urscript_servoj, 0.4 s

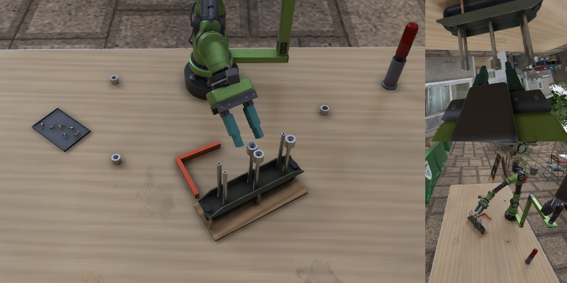R joints 4 -4 6 133 72 25 77, 409 90 215, 67 38 -64, -50 87 -1, 40. Camera 1025 34 956, -63 -2 -78, -1 100 -2
servoj([0.0707, -0.0760, 0.0975, 2.3221, 1.2567, 0.4427, 1.3468])
rq_move(146)

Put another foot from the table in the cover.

servoj([0.1713, -0.1415, 0.0164, 2.2942, 0.8988, 0.6310, 1.4945])
rq_move(135)
